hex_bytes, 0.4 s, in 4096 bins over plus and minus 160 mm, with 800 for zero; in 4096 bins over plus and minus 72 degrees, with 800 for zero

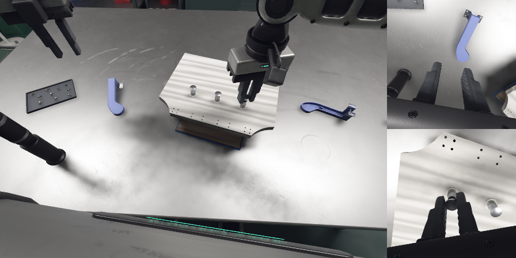R 129 316 291, 1 100 -1, -98 1 -20, 16. L -292 242 366, 0 100 0, 96 0 28, 30. Base. Head 8 58. Camera 1200, 0 85 53, 100 0 0

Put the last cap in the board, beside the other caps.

7FE803860800800800E79800800800800800800BAA800800800800800
